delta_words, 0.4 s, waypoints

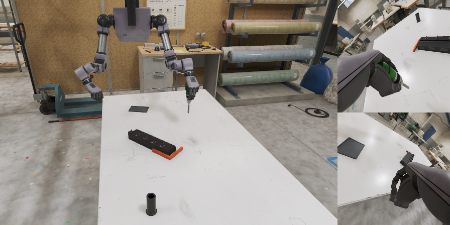R -493 689 1532, 0 100 0, 89 0 -46, 0, tips 16 41 108, 21 50 109, 5 44 70, -11 40 62, -27 38 56. L 145 605 1426, -4 100 -1, -36 0 93, 28, tips 14 -21 124, 22 -64 125, 5 -64 124, -12 -43 56, -28 -40 51. Base. Camera 831, 1 45 89, 100 -2 0

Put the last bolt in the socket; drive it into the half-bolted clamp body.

R right 1 near 1 tipnear 1 open 1t501501499i500499499m500500500r500500500l500500499 L right 1 up 2 tipaway 0 close 14t504471491i500515495m499514494r500500500l500500500 B517489362
